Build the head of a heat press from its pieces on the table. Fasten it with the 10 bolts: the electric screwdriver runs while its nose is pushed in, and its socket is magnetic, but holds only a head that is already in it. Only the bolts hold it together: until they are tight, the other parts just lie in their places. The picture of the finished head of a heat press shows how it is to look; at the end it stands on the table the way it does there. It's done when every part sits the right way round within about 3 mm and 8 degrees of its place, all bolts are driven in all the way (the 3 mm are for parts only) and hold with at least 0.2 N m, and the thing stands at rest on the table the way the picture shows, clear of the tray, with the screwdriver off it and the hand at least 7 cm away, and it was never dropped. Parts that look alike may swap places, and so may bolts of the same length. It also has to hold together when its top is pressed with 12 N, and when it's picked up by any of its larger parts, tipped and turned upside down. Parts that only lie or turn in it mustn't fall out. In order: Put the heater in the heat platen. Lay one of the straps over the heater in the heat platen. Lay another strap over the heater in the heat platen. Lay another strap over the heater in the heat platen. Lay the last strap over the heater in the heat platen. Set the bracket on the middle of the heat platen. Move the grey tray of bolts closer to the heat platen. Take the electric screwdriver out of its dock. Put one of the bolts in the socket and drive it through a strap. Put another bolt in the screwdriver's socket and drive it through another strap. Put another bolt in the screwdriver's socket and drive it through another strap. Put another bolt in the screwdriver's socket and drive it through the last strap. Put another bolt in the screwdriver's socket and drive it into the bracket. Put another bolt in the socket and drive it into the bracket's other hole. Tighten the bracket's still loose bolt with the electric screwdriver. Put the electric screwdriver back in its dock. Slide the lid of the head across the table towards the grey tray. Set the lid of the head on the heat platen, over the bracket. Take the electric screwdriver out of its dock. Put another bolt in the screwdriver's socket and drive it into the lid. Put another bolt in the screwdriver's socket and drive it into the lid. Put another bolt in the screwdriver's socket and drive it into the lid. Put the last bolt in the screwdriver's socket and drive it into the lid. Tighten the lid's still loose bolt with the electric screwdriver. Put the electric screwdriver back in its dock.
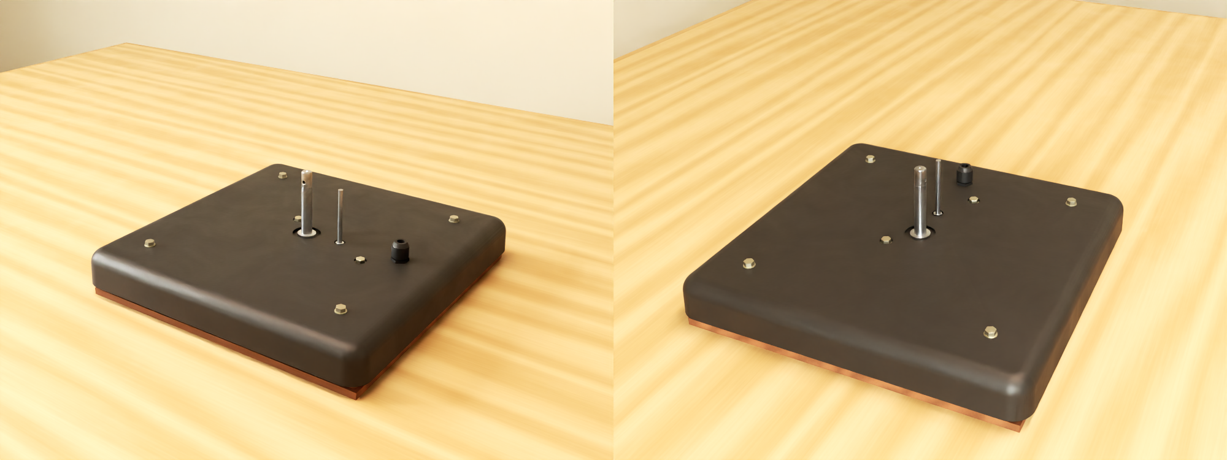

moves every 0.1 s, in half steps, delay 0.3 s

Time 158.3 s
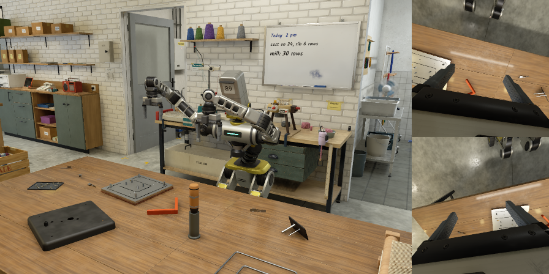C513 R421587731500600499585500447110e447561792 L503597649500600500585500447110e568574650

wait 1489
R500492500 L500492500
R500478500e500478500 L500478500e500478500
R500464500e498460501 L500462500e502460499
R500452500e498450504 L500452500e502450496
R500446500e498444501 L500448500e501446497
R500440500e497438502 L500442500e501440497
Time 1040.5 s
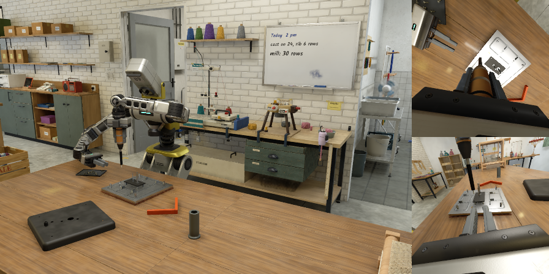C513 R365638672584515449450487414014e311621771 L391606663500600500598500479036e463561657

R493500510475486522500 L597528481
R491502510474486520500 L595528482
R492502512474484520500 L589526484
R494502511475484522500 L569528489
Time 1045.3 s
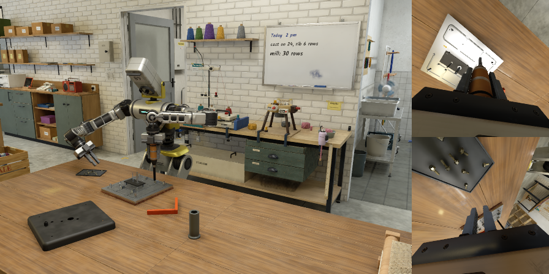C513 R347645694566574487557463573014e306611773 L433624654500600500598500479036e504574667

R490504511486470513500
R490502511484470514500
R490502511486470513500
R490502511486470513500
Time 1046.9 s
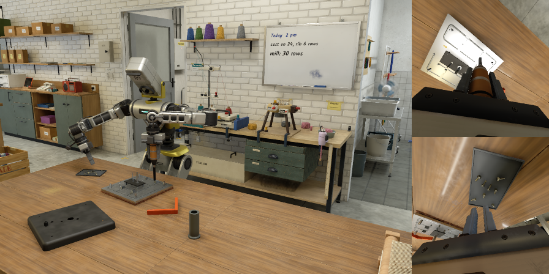C513 R337648703538592496470517594014e303606776 L433624654500600500598500479036e504573667

R488504512493466510500
R488502512495466509500
R488500512496466511500
R488502512496466511500
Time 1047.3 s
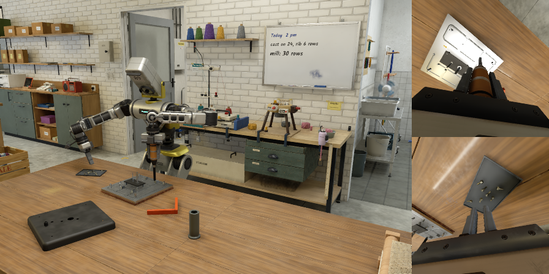C513 R335648705531595497445520581014e302605777 L433624654500600500598500479036e504573667

R490502511495466509500
R490502511495466509500
R488502512494466511500
R488502512494466511500
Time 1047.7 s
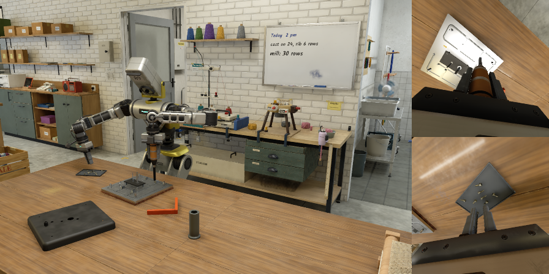C513 R332649708524597501424518563014e302604777 L433624654500600500598500479036e504573667

R489502509496466511500
R489502509496466511500
R487500510495466509500
R487500510495466509500
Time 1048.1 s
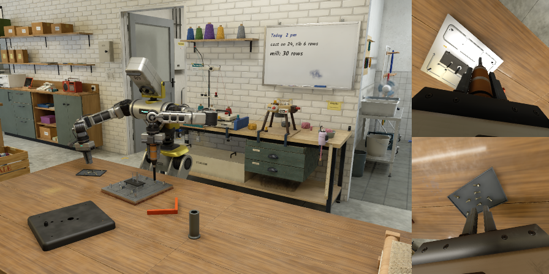C513 R329649710515599502409513540014e301602778 L433624654500600500598500479036e504573667

R489502509496466511500
R491510509496466511500
R491518509495468509500
R494528507496480506500
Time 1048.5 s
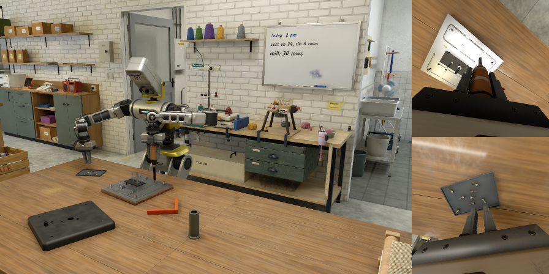C513 R326650712507600502401507514014e300601780 L433624654500600500598500479036e504573667

R497534503499492503500
R498526501
hold
hold
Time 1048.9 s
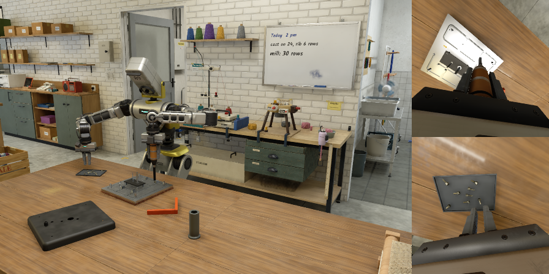C513 R325654714500600499400500492014e300601782 L433624654500600500598500479036e504573667

hold
hold
hold
hold
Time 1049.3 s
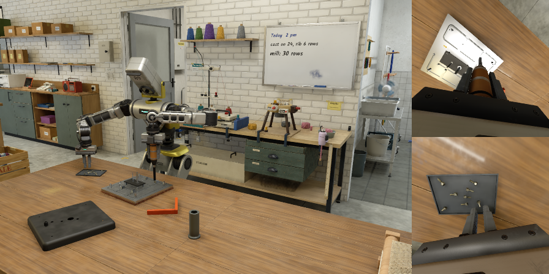C513 R324657714500600499400500491014e300603783 L433624654500600500598500479036e504573667

hold
hold
hold
hold
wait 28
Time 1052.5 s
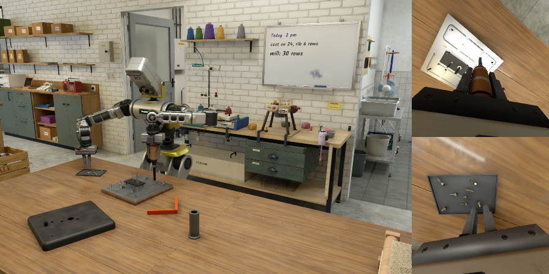C513 R324657714500600499400500491014e300603783 L433624654500600500598500479036e504573667

hold
hold
hold
hold
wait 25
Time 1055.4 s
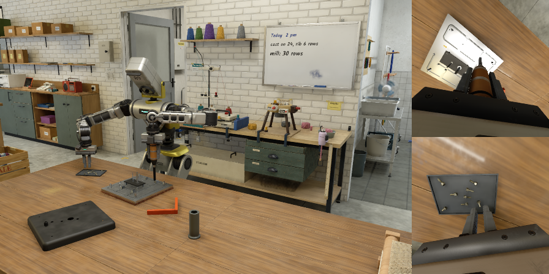C513 R324657714500600499400500491014e300603783 L433624654500600500598500479036e504573667

hold
hold
hold
hold
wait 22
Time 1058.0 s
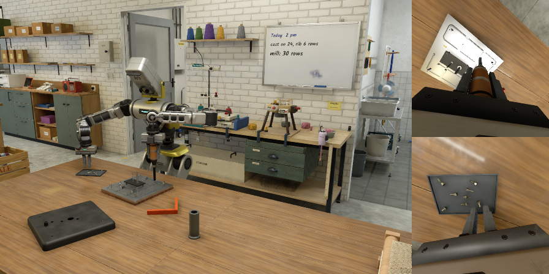C513 R324657714500600499400500491014e300603783 L433624654500600500598500479036e504573667

hold
hold
hold
hold
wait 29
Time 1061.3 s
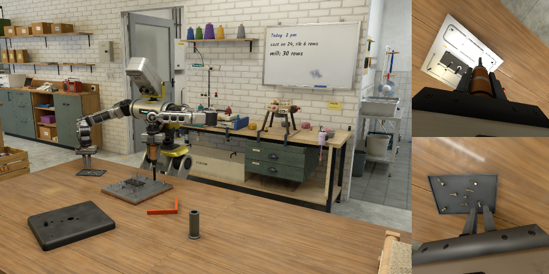C513 R324657714500600499400500491014e300603783 L433624654500600500598500479036e504573667

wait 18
R500502500500500500495
R502512499
R502524499 L497498499
R502526499 L497502499
R500522500 L500504500
R501514502 L501504502
